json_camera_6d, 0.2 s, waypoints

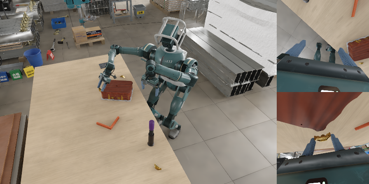R -325 -32 1683, -42 87 26, 63 49 -61, 52. L 81 -8 1384, 1 76 65, -76 -41 50, 110. Base. Camera 1185, -2 -76 -65
{"right": {"position": [-0.325, -0.032, 1.683], "rotation": [0.653, 0.098, 0.751, 0.627, 0.487, -0.608], "gripper": 0.052}, "left": {"position": [0.081, -0.008, 1.384], "rotation": [-0.651, 0.497, -0.573, -0.759, -0.412, 0.504], "gripper": 0.110}, "base": [0.000, 0.000, 0.000]}

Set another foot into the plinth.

{"right": {"position": [-0.324, -0.030, 1.687], "rotation": [0.651, 0.105, 0.752, 0.620, 0.498, -0.606], "gripper": 0.043}, "left": {"position": [0.081, -0.008, 1.384], "rotation": [-0.651, 0.497, -0.573, -0.759, -0.412, 0.504], "gripper": 0.110}, "base": [0.000, 0.000, 0.000]}
